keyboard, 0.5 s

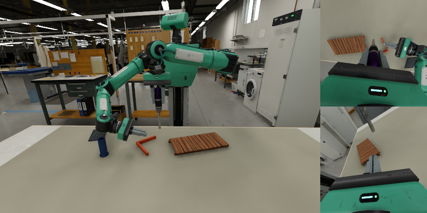R -92 383 686, 96 28 -4, -12 28 -95, 2. L -15 203 650, 0 100 0, -99 0 10, 29. Base. Camera 515, -1 33 94, 100 4 0

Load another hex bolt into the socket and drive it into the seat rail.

R> d61 f4 s27 k14 q1 l5 L> x29
